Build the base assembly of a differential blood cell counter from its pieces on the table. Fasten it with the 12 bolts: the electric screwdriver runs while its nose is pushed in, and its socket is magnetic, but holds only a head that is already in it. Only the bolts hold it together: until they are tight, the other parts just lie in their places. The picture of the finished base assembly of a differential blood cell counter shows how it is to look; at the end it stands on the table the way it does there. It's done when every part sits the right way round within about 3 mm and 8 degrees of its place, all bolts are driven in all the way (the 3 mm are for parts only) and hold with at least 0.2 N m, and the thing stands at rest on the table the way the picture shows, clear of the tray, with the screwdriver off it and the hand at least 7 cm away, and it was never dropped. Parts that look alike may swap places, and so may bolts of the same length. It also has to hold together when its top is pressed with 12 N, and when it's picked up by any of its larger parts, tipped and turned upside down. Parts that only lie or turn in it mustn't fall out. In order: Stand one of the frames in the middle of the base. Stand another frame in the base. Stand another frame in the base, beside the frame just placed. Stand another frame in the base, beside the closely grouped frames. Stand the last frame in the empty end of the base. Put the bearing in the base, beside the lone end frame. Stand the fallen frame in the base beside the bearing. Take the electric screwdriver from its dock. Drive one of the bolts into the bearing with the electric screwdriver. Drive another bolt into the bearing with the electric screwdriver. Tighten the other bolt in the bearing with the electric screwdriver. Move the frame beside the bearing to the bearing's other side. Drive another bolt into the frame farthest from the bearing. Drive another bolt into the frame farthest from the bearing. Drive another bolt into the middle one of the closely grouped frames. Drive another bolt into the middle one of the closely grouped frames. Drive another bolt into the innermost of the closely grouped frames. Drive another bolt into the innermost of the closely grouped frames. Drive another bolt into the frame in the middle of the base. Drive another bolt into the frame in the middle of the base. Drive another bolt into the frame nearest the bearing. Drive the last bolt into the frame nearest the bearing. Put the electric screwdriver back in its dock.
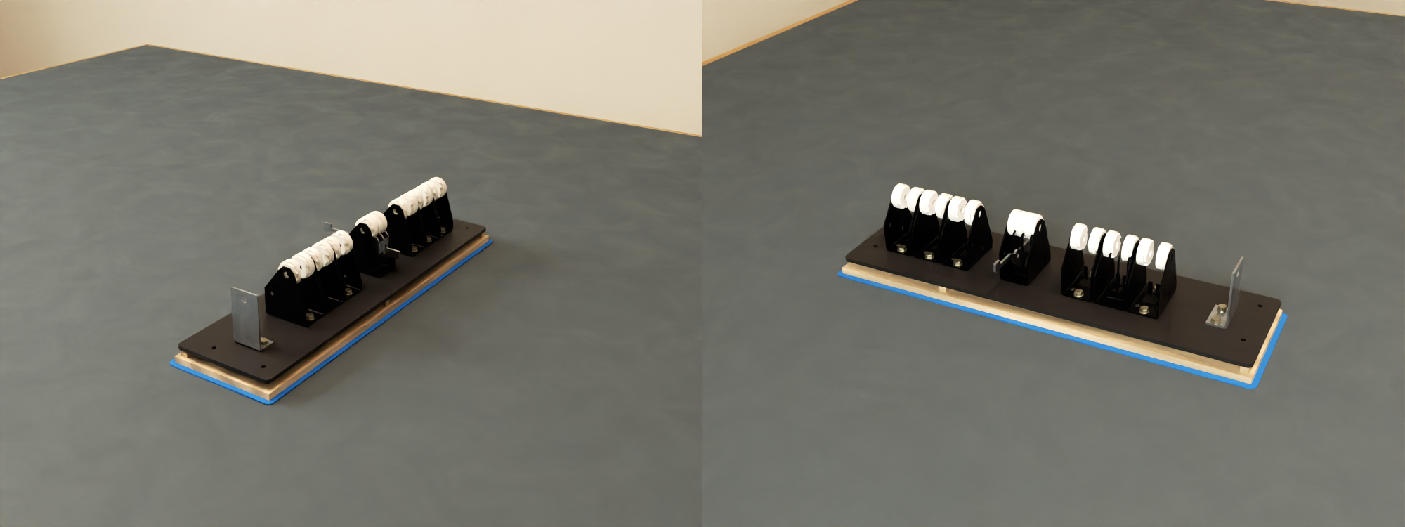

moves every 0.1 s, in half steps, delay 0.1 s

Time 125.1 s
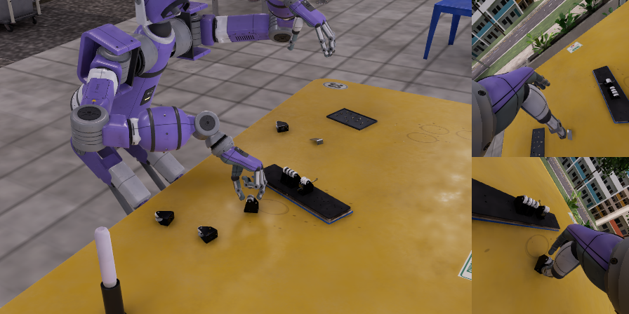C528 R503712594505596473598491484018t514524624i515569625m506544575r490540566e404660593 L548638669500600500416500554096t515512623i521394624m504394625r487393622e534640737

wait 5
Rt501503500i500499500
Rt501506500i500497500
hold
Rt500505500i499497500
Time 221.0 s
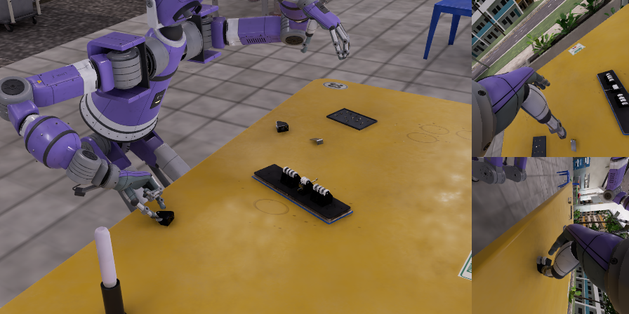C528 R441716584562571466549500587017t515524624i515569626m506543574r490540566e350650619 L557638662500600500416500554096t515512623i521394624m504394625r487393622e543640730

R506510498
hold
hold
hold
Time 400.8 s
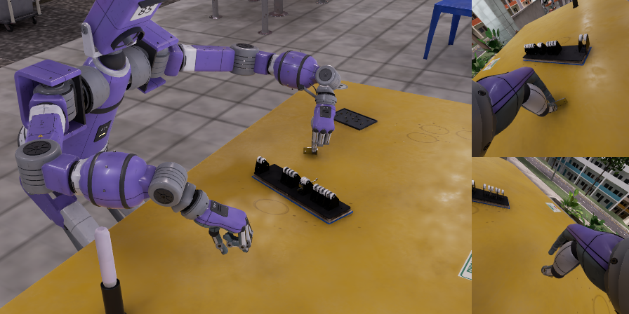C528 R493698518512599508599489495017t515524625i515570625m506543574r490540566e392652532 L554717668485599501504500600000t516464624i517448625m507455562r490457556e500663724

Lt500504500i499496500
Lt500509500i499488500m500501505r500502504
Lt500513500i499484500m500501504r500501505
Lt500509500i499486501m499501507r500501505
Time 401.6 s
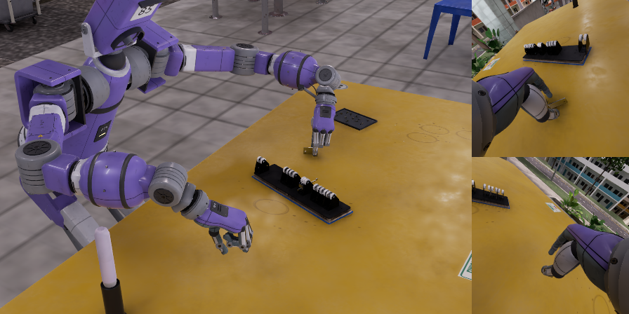C528 R493698518512599508599489495017t515524625i515570625m506543574r490540566e392652532 L554717668485599501504500600018t515477624i515429626m506457573r490459565e500663724

hold
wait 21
L500494500
L502480499
L502462499500500494500t500496500i500504499
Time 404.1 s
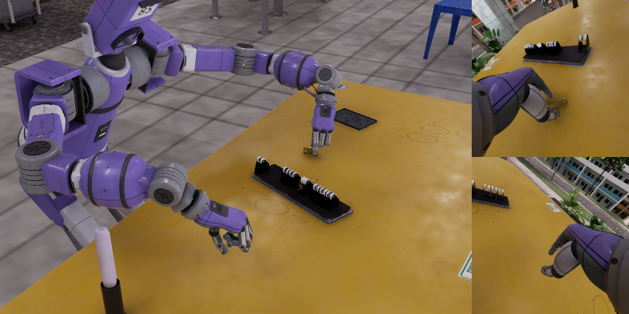C528 R494698518512599508599489495017t515524625i515570625m506543574r490540566e392652532 L554716668485599501504500600019t515477624i515429626m506457574r490460566e501663724

L498446501500500485500t500493499i501508498r500500499
L492448500498498471500t501486497i502516496m500500497r500500497
L482470501498500457500t502477493i503523493
L474490503498500447500t503474490i504525490m501500497r500500497
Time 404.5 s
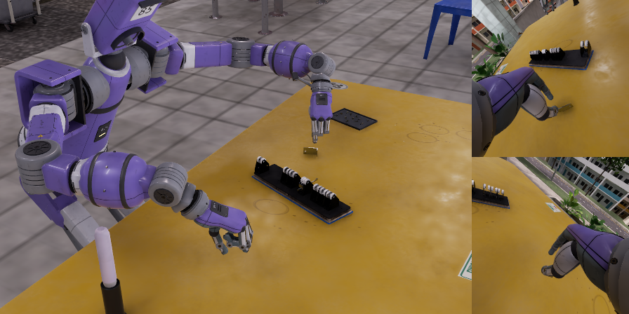C528 R494698518512599508599489495017t515524625i515570625m506543574r490540566e392652532 L553707668510600500504499600000t517459620i517448621m506457571r490460563e496658733

L472496504497500443500t502480491i503518491m501500497r500500497
L471498502497500443500t502484494i503514494m500500497r500500497
L471500500499500442500t501487495i502512495m500500497r500500497
L471500500497502445500t501490497i502510497m500500497r500499497
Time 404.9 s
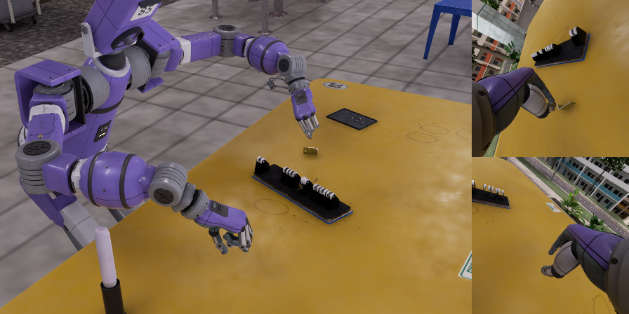C528 R493698518512599508599489495017t515524625i515570625m506543574r490540566e392652532 L549706668549587499503499600000t516458621i517449622m507457568r490459560e484653748

L475500501496502449500t499511504i498489504m500500503r500500506
L479504500496502455500r500501506
L489514499498502471500t499509503r500501506
L496520499500500485500m500500502
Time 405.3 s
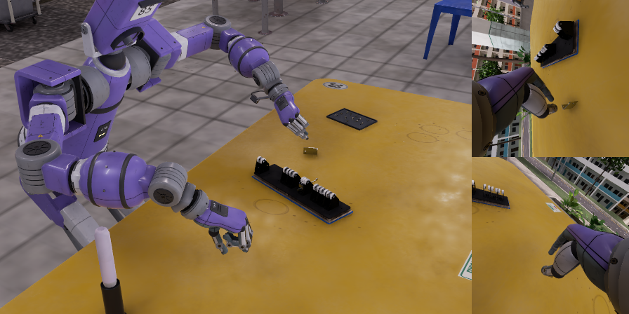C528 R493698518512599508599489494017t515524625i515570625m506543574r490540566e392652532 L546707668570572497504500600005t515468625i515439625m507457571r490460565e477649753

L499514498500500494500t500501500m500500502
Lm500500502
Lm500500502
hold
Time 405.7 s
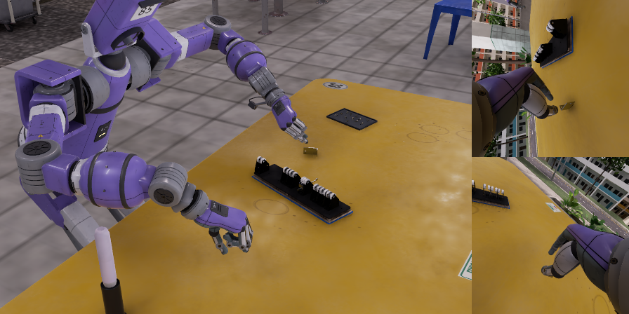C528 R493698518512599508599489495017t515524625i515570625m506543574r490540566e392652532 L546708668571570497504500600006t515469624i515438625m507457574r490460566e477649753

hold
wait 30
L499506502500504500500
L498518507500510500500
L499530511498514501500
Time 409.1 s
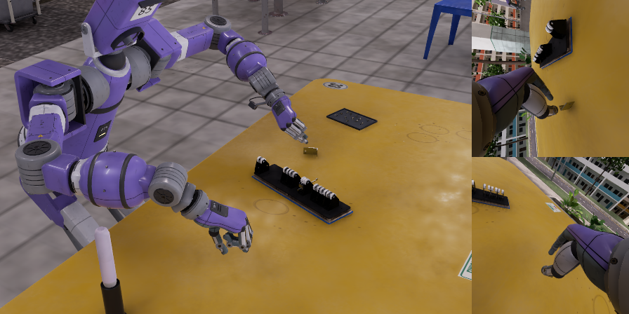C528 R493698518512599508599489495017t515524625i515570625m506543574r490540566e392652532 L545710668571570494509500600006t515469624i515438625m507457574r490460566e477649753

L503534510498514501500
L504530507500510500500
L505522503
L506516500
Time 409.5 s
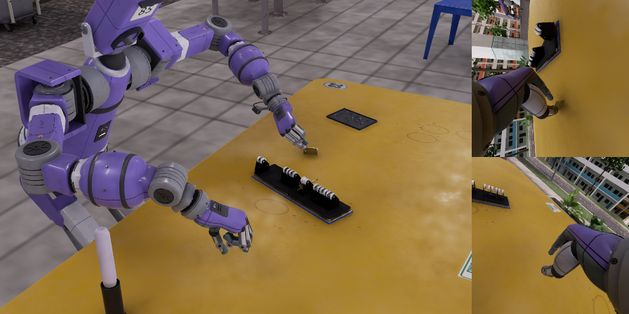C528 R494698518512599508599489495017t515524625i515570625m506543574r490540566e392652532 L546715669570570489515501599006t515469624i515438625m507457574r490460566e478650753

L506514498
L506510498
L502506499
hold
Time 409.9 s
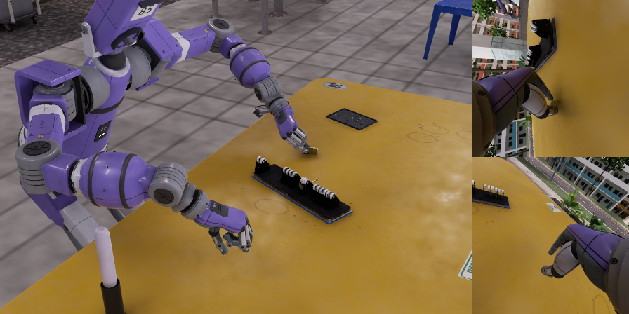C528 R494698518512599508599489495017t515524625i515570625m506543574r490540566e392652532 L547717669570570489515501599006t515469624i515438625m507457574r490460566e479651752

hold
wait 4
Lt500495500i501504500
Li501505500
Lt500495500
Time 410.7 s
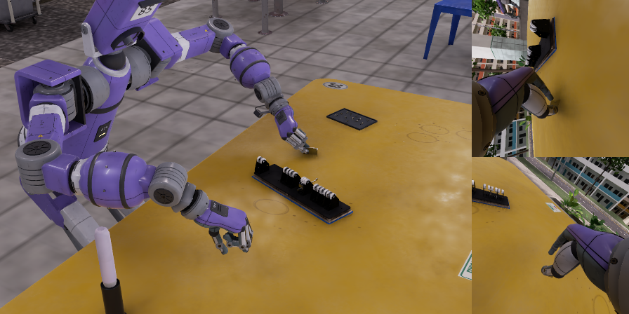C528 R493698518512599508599489495017t515524625i515570625m506543574r490540566e392652532 L547717669570570489515500599001t515465624i516441626m507457574r490460566e479651752

Lt500495500i500505500
Lt500496500i500505500
Lt500495500i501505500
Li501504500
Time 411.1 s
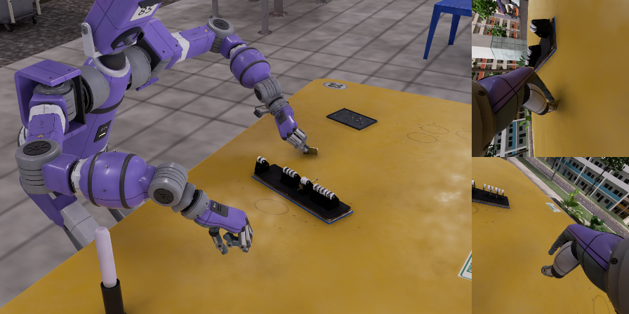C528 R493698518512599508599489495017t515524625i515570625m506543574r490540566e392652532 L547717669570570489515500599000t515461625i516446626m507457574r490460566e479651752

Lt500496498i501505498
Lt500492496i501509496m500500498r500500498
Lt501489495i502511495m500500497r500500497
Lt501489496m500500497
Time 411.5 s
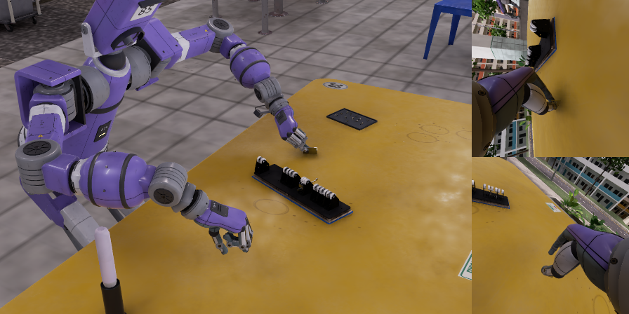C528 R494698518512599508599489495017t515524625i515570625m506543574r490540566e392652532 L547717669570570489515500599000t515459624i517448625m507457572r490460564e479651752

Lm500500497r500500497
Lm500500497r500500497
Li501510496m500500497
Lt502490497m500500497r500500497
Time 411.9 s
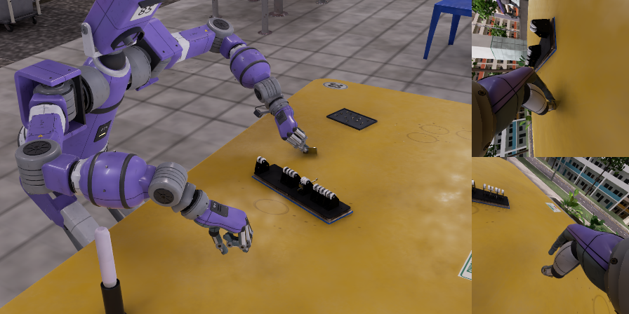C528 R493698518512599508599489495017t515524625i515570625m506543574r490540566e392652532 L547717669570570489515501599000t515459624i517448625m507457568r490460561e479651752

Lm500500497
Lm500500497r500499497
Lm500500497
Lm500499498
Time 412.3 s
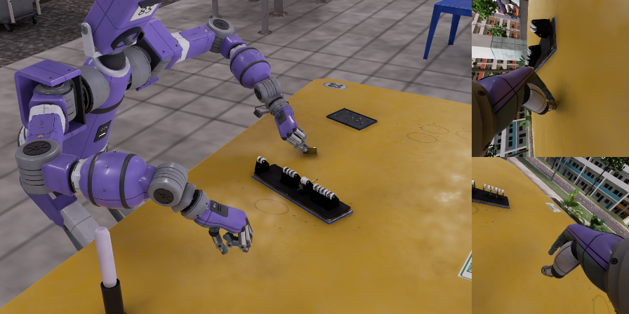C528 R493698518512599508599489495017t515524625i515570625m506543574r490540566e392652532 L547717669570570489515501599000t515459624i517448625m507456563r490458556e479651752

Lr500499499
Lm500499499
Lm500499499r499499499
Lr499498499
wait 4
L500496500
L500480500
L497466497497496505500t502490496
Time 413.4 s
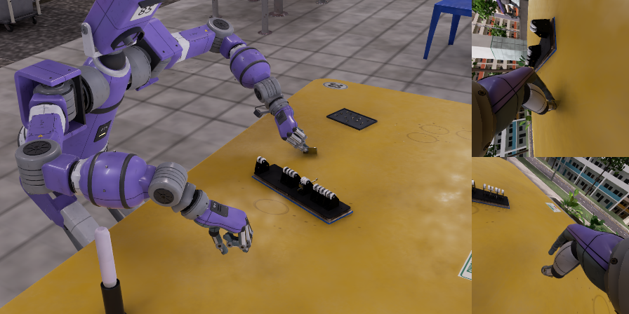C528 R494698518512599508599489495017t515524625i515570625m506543574r490540566e392652532 L547717669570570489515500599000t515459624i517448625m507455563r489457555e478651752

L489458484491486521500
L481460470483476538500
L474466459478470550500
L472472458478468554500
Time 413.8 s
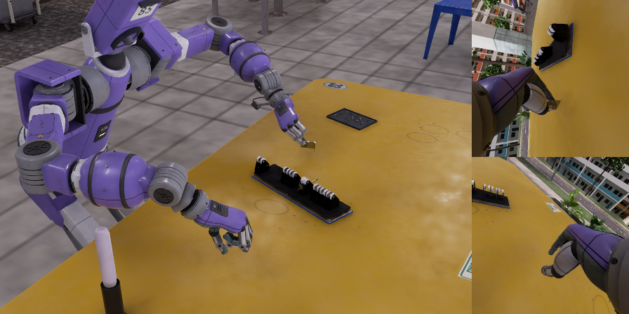C528 R493698518512599508599489494017t515524625i515570625m506543574r490540566e392652532 L544709665558581491502510600000t516459624i517448625m507455563r489457555e479650752

L472474458477468558500
L472474458477470558500
L472476458477474558500
L472478460479476560500t503490497
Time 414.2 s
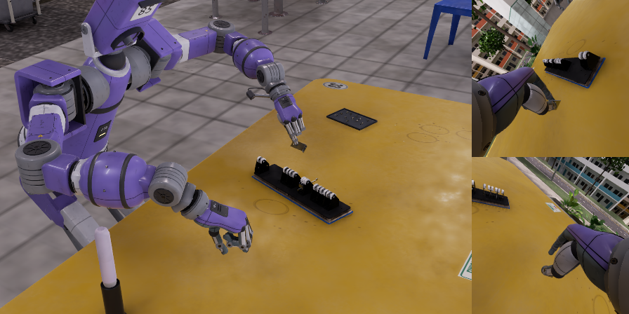C528 R494698518511599508599489494017t515524625i515570625m506543574r490540566e392652532 L536704656523596485474520594000t516459624i517448625m507455563r489457555e483653749

L472480460480478562500e521508480
L472480460478480562500
L472480460480482562500i501509496
L472484460482484563500
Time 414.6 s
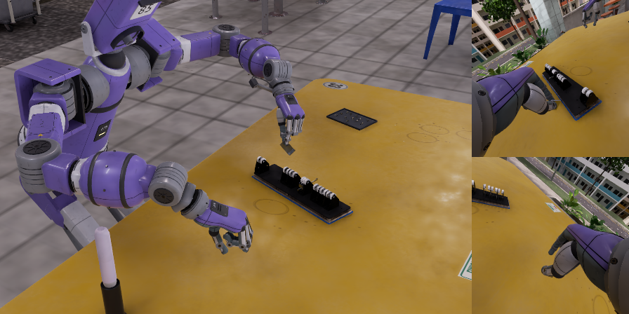C528 R494698518512599508599489495017t515524625i515570625m506543574r490540566e392651532 L529700648483594471451517585000t516459624i517448625m507455563r489457555e487655744

L472484460482488561500
L474486466484492554500
L478492475489494542500
L487498485493496527500
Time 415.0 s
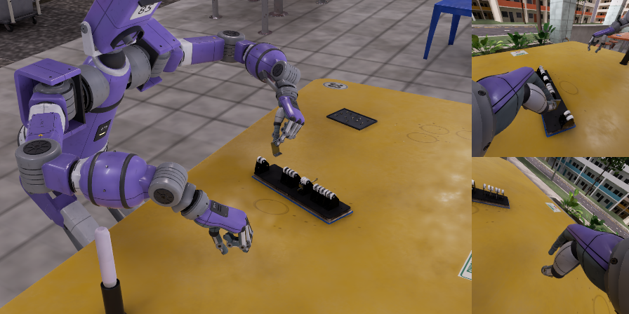C528 R494698518511599508599489495017t515524625i515570625m506543574r490540566e392651532 L522696640450576459440503580000t516459624i517447625m507455563r489457555e491659740

hold
L499500498499500502500
hold
hold
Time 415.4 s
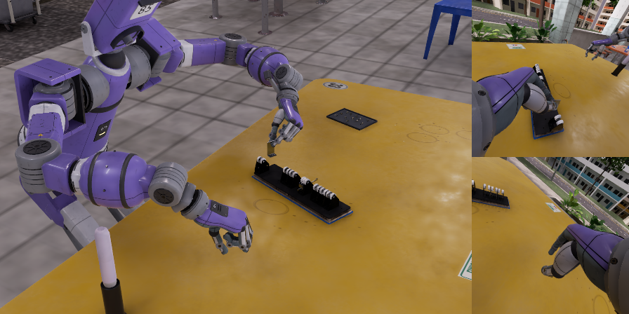C528 R493698518512599508599489495017t515524625i515570625m506543574r490540566e392651532 L521696638444571457439500579000t516459624i517447625m507455563r489457555e491660739

Lt502491497
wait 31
L498504501500496500500
L497514503497484497500
L493524504497478497500
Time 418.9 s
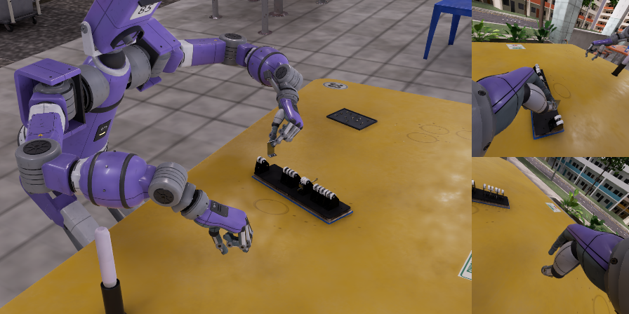C528 R494698518512599508599489495017t515524625i515570625m506543574r490540566e392651532 L521697638447571454435501576000t516459624i517447625m507455563r489457555e490659741

L492534502497486497500
L496538501
L498538501
L501528502
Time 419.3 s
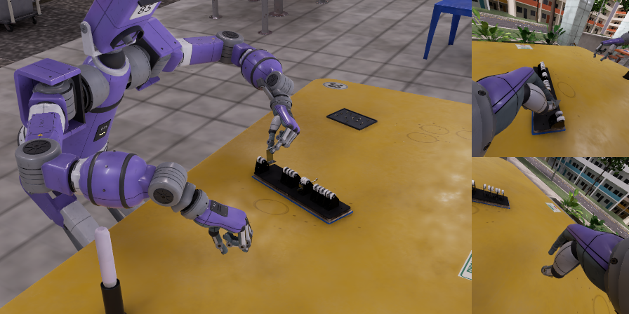C528 R494698518512599508599489495017t515524625i515570625m506543574r490540566e392651532 L520704638451571450431503572000t516459624i517447625m507455563r489457555e488660743

L499520502
L499514502e502496501
L497512503
L499506502
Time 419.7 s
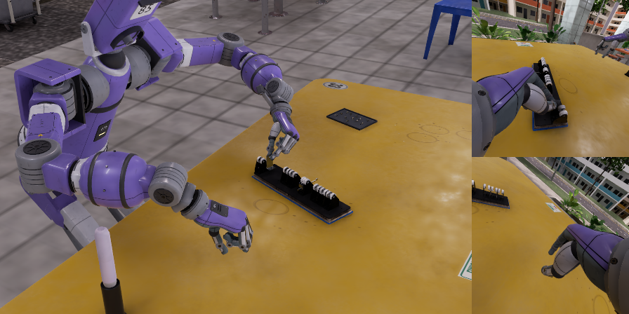C528 R493698518511599508599489494017t515524625i515570625m506543574r490540566e392652531 L520708639451571450431503572000t516459624i517447625m507455563r489457555e488660743

hold
hold
hold
hold
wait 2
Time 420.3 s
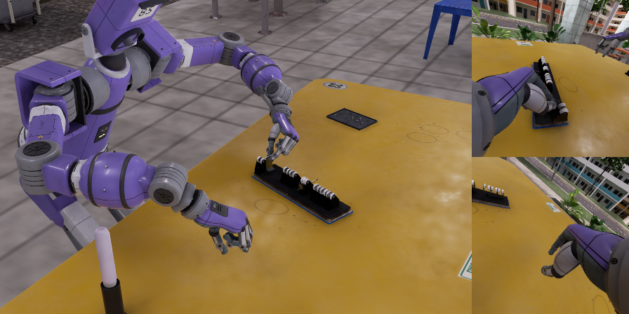C528 R494698518512599508599489494017t515524625i515570625m506543574r490540566e392652531 L519708639451571450431503572000t516459624i517447625m507455563r489457555e488660743

hold
Lt501490497
L500502500
L501504502
L501504502
Lt502491496
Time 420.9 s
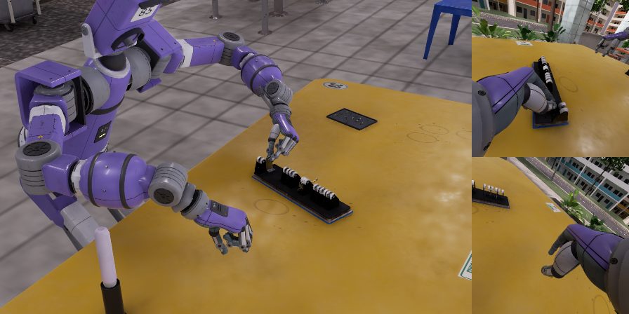C528 R494698518512599508599489495017t515524625i515570625m506543574r490540566e392652531 L519709639451571450431503572000t515458624i516447625m507455563r489457555e488660743

L500504500
hold
L500504500
L500504500
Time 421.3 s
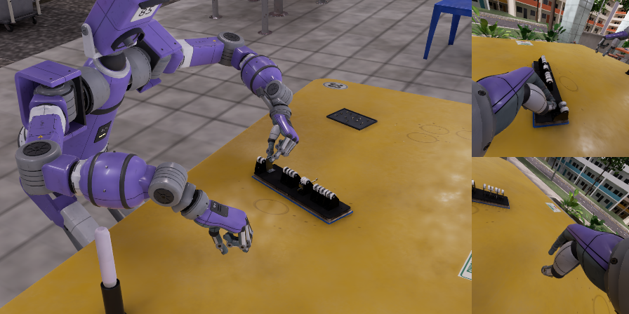C528 R494698518512599508599489495017t515524625i515570625m506543574r490540566e392652531 L519709639451571450431503572000t515458623i517447625m507455563r489457555e488660743

hold
L500504500
hold
L500504500
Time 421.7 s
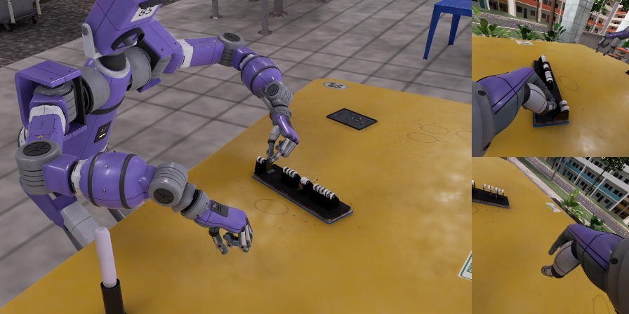C528 R494698518512599508599489495017t515524625i515570625m506543574r490540566e392652531 L519710639451571450431503572000t516458623i517447625m507455563r489457555e488661743

hold
L500500500
hold
hold
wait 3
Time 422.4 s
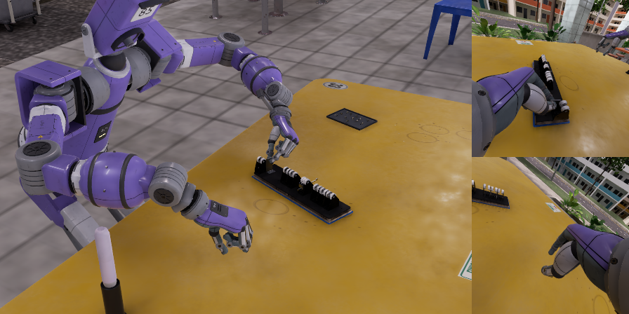C528 R493698518512599508599489495017t515524625i515570625m506543574r490540566e392652531 L519710639451571450431503572000t516458623i517447625m507455563r489457555e488661742

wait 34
L501500498499500504500
L501498496498504517500
L503498495497508526500
L501498498497506519500
hold
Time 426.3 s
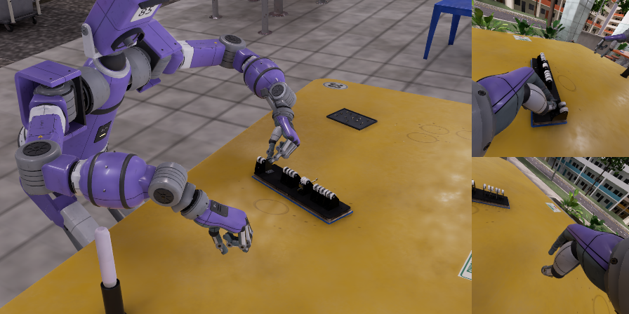C528 R494698518512599508599489494017t515524625i515570625m506543574r490540566e392652531 L519710639441564451433496574000t516459623i517447625m507455563r489456555e490663740

hold
hold
hold
hold
hold
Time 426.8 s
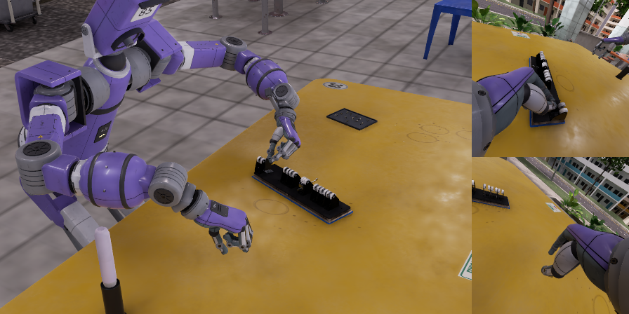C528 R493698518512599508599489495017t515524625i515570625m506543574r490540566e392652531 L519710639440563451434495575000t516459623i517447625m507455563r489457555e490663740

hold
L502502499
hold
L499504498
L498504501
L498506501
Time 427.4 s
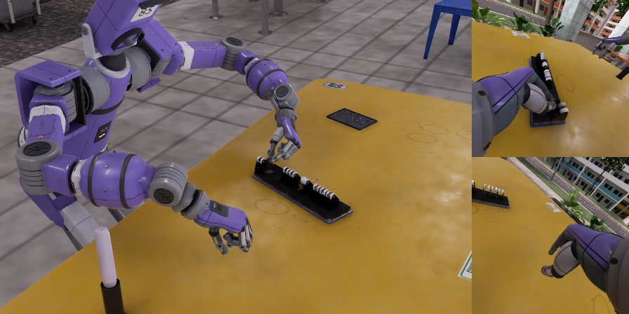C528 R493698518512599508599489494017t515524625i515570625m506543574r490540566e392652531 L519710639440563451434495575000t516459623i517447625m507455563r489457555e490663739

L500500500
hold
hold
hold
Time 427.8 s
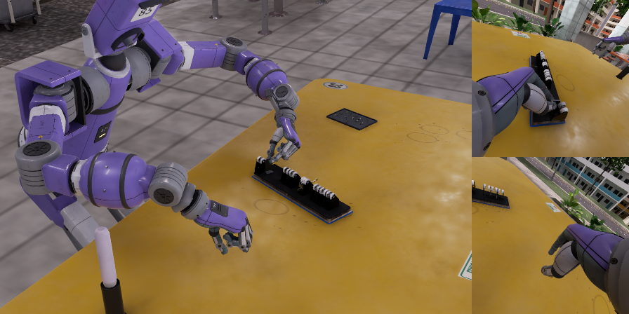C528 R493698518512599508599489495017t515524625i515570625m506543574r490540566e392652531 L519710639440563451434495575000t516459624i517447625m507455563r489457555e490663740

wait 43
L500500500501500502500
L502496501504502507500
L502494501507502510500
L502496501
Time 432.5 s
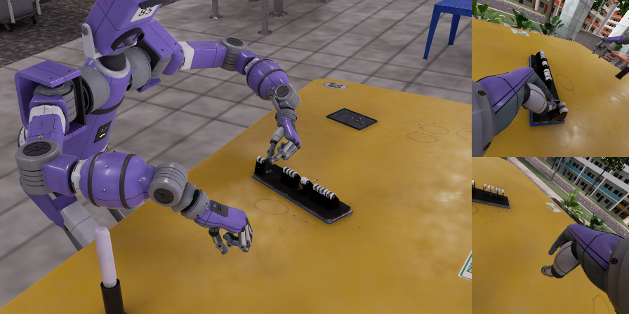C528 R494698518512599508599489494017t515524625i515570625m506543574r490540566e392652531 L519710639437562453435491575000t516459624i517447625m507455563r489457555e491663739

L502498499501500504500
L500500500
hold
hold
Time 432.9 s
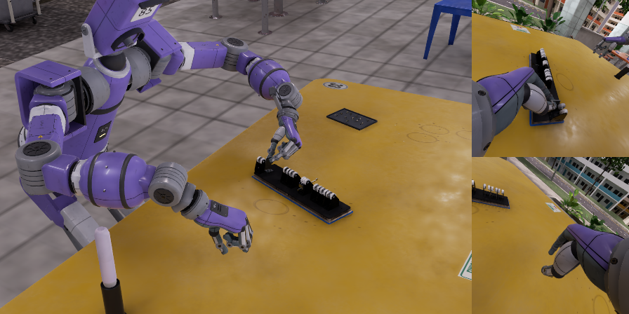C528 R494698518512599508599489495017t515524625i515570625m506543574r490540566e392652531 L519709639436561453435489575000t516459624i517447625m507455563r489457555e491664738

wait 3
L500502500
L500504500
L500504500
L500504500
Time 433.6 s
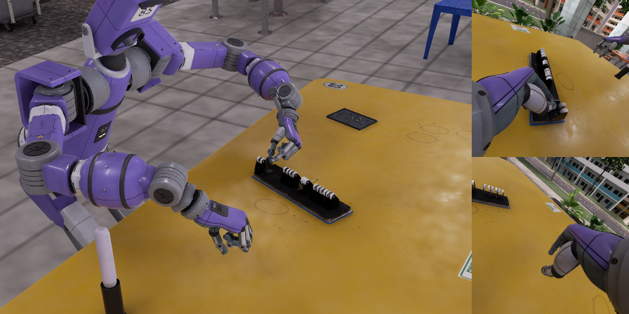C528 R494698518512599508599489494017t515524625i515570625m506543574r490540566e392652531 L519710639436561453435489575000t516459624i517447625m507455563r489457555e491664738

L500504500
L500500500t502490497
hold
hold
hold
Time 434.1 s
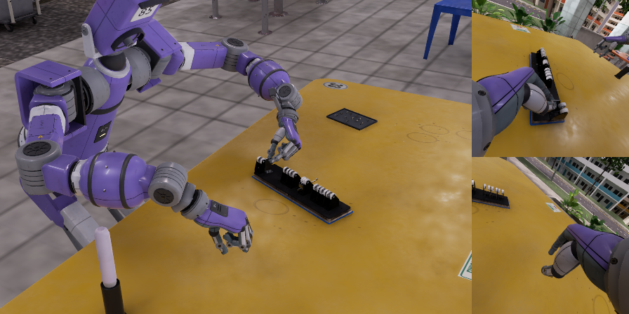C528 R494698518512599508599489495017t515524625i515570625m506543574r490540566e392652531 L519710639436561453435489575000t516459624i517447625m507455563r489457555e491664738

hold
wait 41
L500498500502502501500
L500496500506502507500
L501496502511502518500
